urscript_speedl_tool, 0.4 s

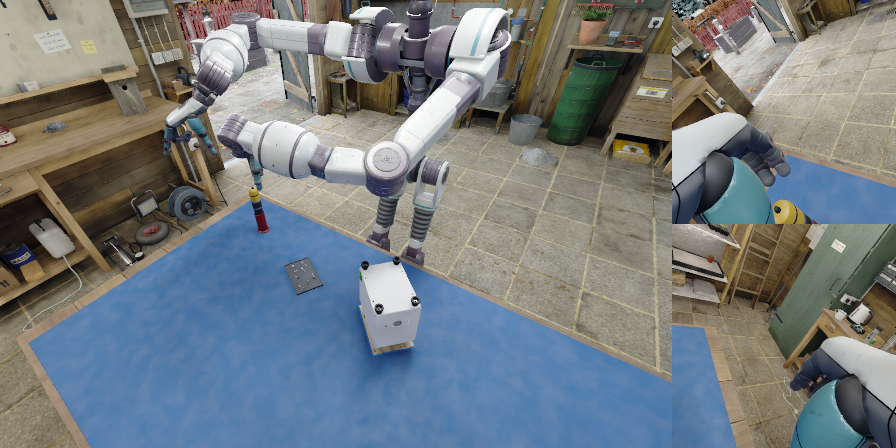R -504 443 945, -9 99 -5, -98 -10 -15, 85, tips 21 -14 152, 21 130 153, 8 54 92. L -313 580 979, 1 100 -1, 25 -1 -97, 75, tips 21 -10 153, 33 -106 155, 9 -106 154. Base. Camera 843, -3 64 77, 100 5 0

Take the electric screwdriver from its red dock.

speedl(in_tool([-0.068, 0.068, -0.028, 0.00, 0.00, 0.13]), a=5) # right
rq_move(73) # right
set_thumb([0.000, 0.000, 0.000]) # right
set_index([0.000, 0.000, 0.000]) # right
set_middle([0.000, 0.000, 0.000]) # right
speedl(in_tool([-0.059, -0.067, 0.056, 0.02, 0.00, 0.24]), a=5) # left
rq_move(93) # left
set_thumb([0.000, 0.000, 0.000]) # left
set_index([0.000, 0.000, 0.000]) # left
set_middle([0.000, 0.000, 0.000]) # left
set_base([0.000, 0.000, 0.000])
